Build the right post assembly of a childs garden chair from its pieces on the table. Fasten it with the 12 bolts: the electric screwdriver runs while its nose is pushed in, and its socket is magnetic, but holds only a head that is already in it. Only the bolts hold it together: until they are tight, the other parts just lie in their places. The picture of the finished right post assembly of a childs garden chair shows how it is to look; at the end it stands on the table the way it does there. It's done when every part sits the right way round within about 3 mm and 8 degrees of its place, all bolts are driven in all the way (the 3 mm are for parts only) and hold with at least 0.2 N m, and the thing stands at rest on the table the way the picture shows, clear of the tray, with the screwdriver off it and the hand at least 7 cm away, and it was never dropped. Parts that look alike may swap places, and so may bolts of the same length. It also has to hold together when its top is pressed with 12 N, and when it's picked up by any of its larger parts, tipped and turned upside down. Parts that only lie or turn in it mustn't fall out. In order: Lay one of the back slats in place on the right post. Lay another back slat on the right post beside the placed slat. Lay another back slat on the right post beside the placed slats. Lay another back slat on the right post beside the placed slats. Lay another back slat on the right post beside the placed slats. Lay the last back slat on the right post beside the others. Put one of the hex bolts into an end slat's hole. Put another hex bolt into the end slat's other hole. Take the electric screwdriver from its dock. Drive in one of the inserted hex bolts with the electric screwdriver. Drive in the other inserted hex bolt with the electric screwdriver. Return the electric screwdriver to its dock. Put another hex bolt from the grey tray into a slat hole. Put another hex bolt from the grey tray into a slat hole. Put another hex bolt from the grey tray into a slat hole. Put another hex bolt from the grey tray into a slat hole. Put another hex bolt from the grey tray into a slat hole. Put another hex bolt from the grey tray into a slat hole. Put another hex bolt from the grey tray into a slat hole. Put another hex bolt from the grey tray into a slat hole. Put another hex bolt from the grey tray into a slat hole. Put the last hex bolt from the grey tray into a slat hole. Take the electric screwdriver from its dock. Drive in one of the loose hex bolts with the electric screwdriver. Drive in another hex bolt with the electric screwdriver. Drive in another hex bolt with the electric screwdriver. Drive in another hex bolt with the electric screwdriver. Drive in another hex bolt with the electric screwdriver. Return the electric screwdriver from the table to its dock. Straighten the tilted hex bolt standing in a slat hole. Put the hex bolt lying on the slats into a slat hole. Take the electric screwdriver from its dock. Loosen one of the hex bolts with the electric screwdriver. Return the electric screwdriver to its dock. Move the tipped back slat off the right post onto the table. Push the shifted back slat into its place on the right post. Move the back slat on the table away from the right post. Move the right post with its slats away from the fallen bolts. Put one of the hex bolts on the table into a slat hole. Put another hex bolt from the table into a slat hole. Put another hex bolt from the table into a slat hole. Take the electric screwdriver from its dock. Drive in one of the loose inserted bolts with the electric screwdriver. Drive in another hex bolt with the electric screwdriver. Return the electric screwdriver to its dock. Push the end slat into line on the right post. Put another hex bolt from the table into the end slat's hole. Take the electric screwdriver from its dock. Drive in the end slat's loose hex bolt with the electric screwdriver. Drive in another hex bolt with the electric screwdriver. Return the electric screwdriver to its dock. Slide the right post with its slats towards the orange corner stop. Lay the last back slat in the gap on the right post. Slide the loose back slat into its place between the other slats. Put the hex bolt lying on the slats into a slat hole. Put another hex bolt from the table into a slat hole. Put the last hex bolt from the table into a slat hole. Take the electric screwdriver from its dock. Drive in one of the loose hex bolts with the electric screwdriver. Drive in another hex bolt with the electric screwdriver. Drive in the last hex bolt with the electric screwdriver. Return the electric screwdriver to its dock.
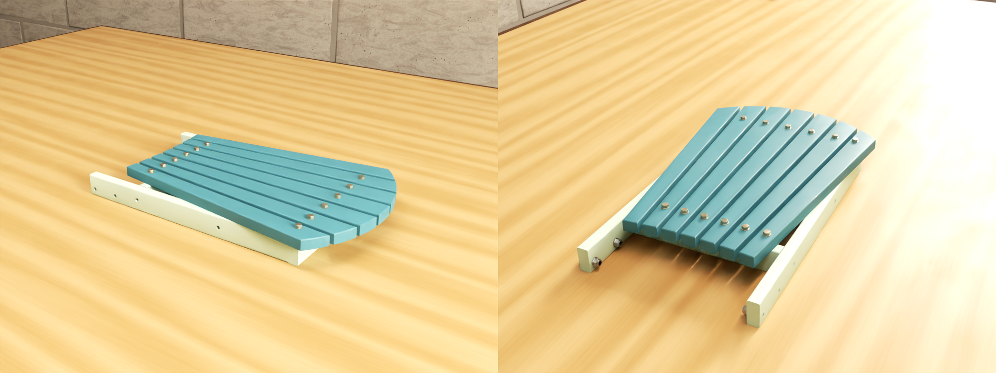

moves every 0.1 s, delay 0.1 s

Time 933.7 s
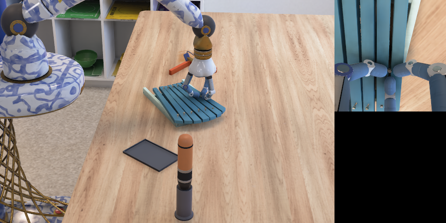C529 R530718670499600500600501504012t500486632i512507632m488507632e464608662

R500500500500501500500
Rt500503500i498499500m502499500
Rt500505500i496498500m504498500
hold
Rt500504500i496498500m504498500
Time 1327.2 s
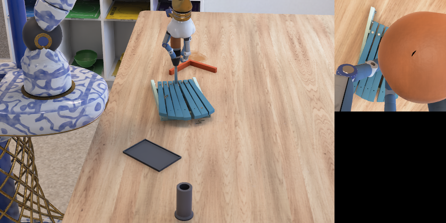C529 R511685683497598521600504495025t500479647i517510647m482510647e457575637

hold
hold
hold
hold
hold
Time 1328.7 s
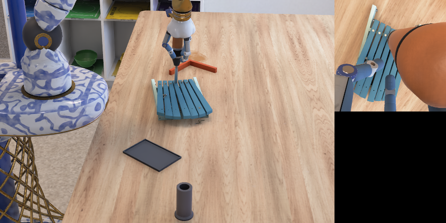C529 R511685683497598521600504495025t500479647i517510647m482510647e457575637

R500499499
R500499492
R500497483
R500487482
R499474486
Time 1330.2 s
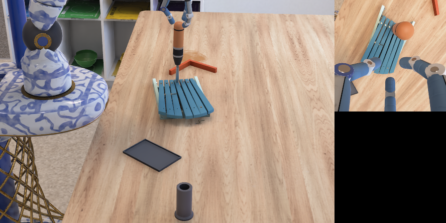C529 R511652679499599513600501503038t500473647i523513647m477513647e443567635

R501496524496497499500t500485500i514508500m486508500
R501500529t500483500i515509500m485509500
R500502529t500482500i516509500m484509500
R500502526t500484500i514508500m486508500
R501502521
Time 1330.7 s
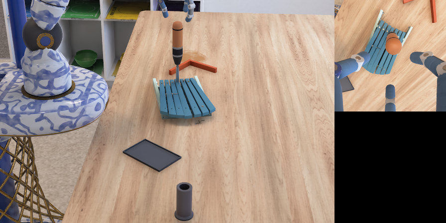C529 R511651691500600508600499507079t500452647i541524647m459524647e446569640

R501501516
R500501509
R500500503
hold
hold
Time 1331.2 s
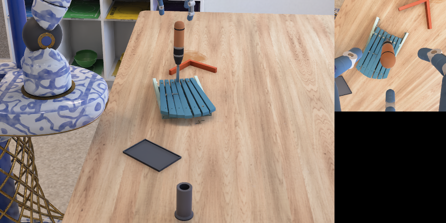C529 R511652698500600508600499507099t500442647i550529647m450529647e449571643

hold
hold
hold
hold
hold
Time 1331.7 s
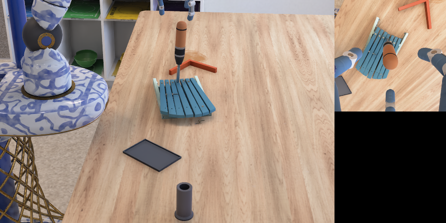C529 R511652698500600508600499507099t500442647i550529647m450529647e449571643

hold
hold
hold
hold
hold
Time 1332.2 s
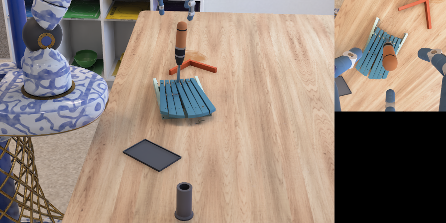C529 R511652698500600508600499507099t500442647i550529647m450529647e449571643

hold
hold
hold
hold
hold
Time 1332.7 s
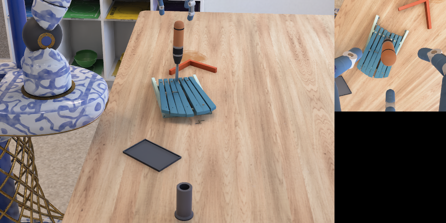C529 R511652698500600508600499507099t500442647i550529647m450529647e449571643

hold
hold
hold
hold
hold
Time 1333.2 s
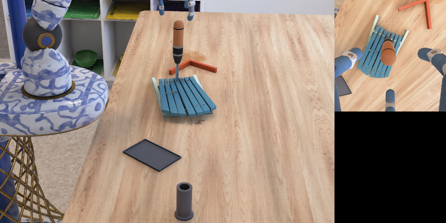C529 R511652698500600508600499507099t500442647i550529647m450529647e449571643

hold
hold
hold
hold
hold
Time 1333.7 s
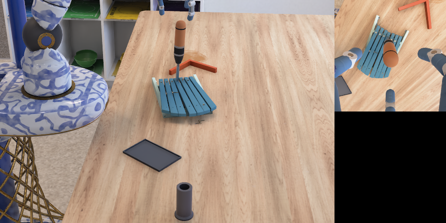C529 R511652698500600508600499507099t500442647i550529647m450529647e449571643

hold
hold
hold
hold
hold
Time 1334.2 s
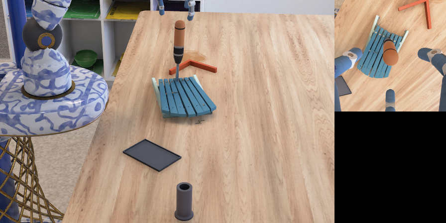C529 R511652698500600508600499507099t500442647i550529647m450529647e449571643

hold
hold
hold
hold
hold
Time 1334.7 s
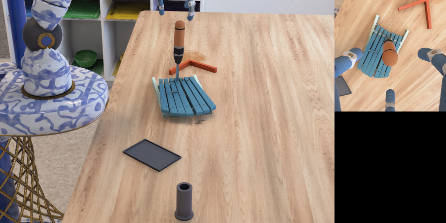C529 R511652698500600508600499507099t500442647i550529647m450529647e449571643

hold
hold
hold
hold
hold
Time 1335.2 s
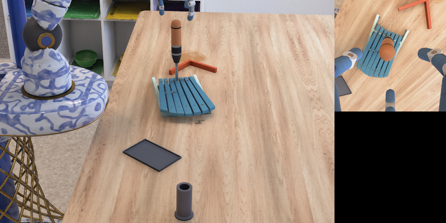C529 R511652698500600508600499507099t500442647i550529647m450529647e449571643

hold
hold
R501504500t500503500i499499500m501499500
R503512499500499500500t500507500i493496500m507496500
R504521498t500512499i487493499m513493499
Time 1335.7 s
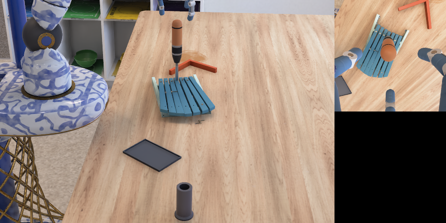C529 R511653698500600508600499508098t500443647i549528647m451528647e449572643

R502528498t500513499i485491499m515491499
R500531500t500495500i505503500m495503500
R499531500
R500529500
R500524500
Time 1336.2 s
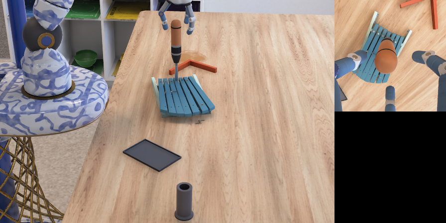C529 R512668697500600508600500508091t500445647i546527647m454527647e454575645

R500521500
R500516500
R500511499
R500506499
hold
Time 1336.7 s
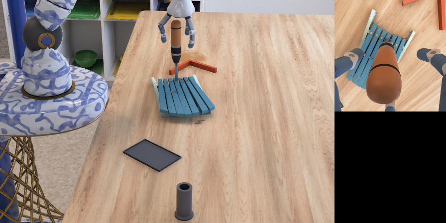C529 R512677697500600508600499508096t500444647i548528647m452528647e456577646

hold
R500499500
hold
hold
R500501500
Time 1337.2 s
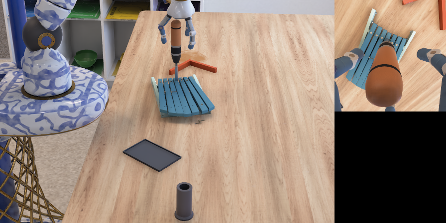C529 R512677697500600508600499508096t500444647i548528647m452528647e456577646

R500504500
R500506500
R500506500
R499505500
R499505500
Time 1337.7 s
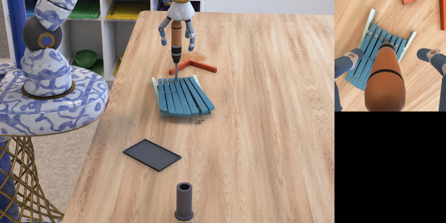C529 R512679697500600508600499508096t500444647i548528647m452528647e457577647

R500505500
R500505500
R500504500
R499504500
hold
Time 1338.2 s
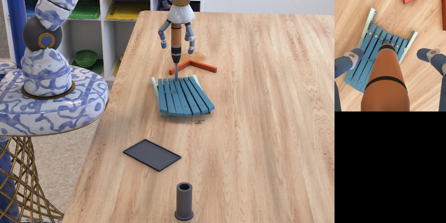C529 R512682697500600508600499508096t500444647i548528647m452528647e458578647

R500501500
hold
hold
hold
hold
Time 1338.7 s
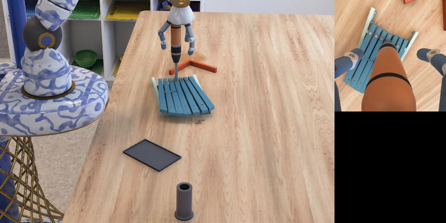C529 R512682697500600508600499508096t500444647i548528647m452528647e458578647

Rt500503500i498499500m502499500
Rt500505500i496498500m504498500
hold
Rt500503500i496497500m504497500
Rt500503500i496497500m504498500
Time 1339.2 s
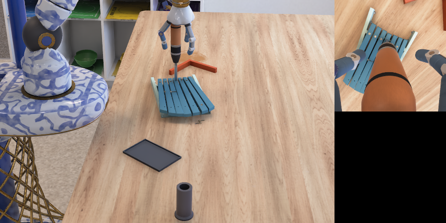C529 R512682697500600508600499508088t500448647i545526647m455526647e458578647

Rt500503500i495497500m505497500
Rt500512499i485492498m515492498
Rt500520496i476486494m524486494
Rt500501500i499500500m500499500
Rt500498501i505503502m495503502
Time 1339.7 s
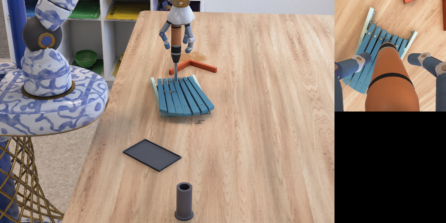C529 R512682698500600508600499508048t500464645i526515644m474515644e458578647

hold
hold
Rt500502500i498498500m502499500
Rt500505500i496497500m504497500
Rt500505500m504497500
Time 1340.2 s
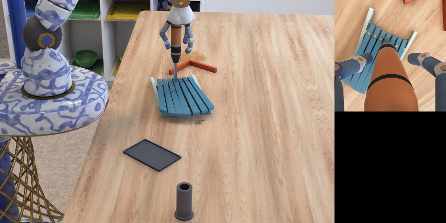C529 R512682698500600508600499508063t500460647i534519647m466520647e458578647

Rt500502499i497499499m503498499
Rt500509498i488493497m512493497
Rt500515496i480489493m519489493
Ri483490494
Rt500516495i483490492m517490492
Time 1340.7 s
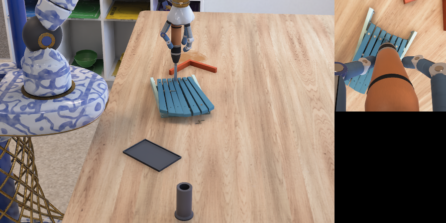C529 R512682697500600508600499508032t500472645i519512643m482510642e458578647

Rt500509497i493494497m505498499
Rt500513495i490491494m506497497
Rt500515494i488489492m506497497
Rt500520492i484486490m512493494
Rt500518493
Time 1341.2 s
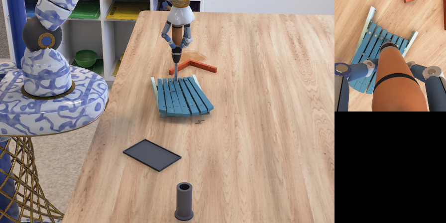C529 R512682697500600508600499508008t500481642i506508638m494503637e458578647

Rt500514494i490490494m510496496
R500499502t500510497i489490494m511497496
Rt500508498i490492495m509498497
Rt500505500i495494498m505500500
Rt500501500i499497500m501503502
